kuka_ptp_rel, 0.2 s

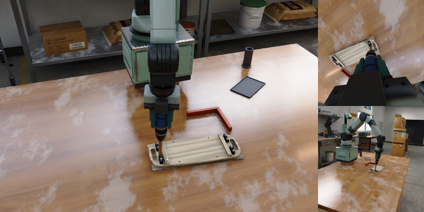R joints 9 43 -5 96 4 47 4, 481 -135 943, -11 2 -99, -33 -94 2, 36. Camera 1178 -361 1541, -77 24 -59, 30 95 0

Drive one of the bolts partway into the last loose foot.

PTP_REL {A1 0.42, A2 6.72, A3 0.09, A4 -12.48, A5 -0.14, A6 13.12, A7 0.36}
GRIP(26.8)
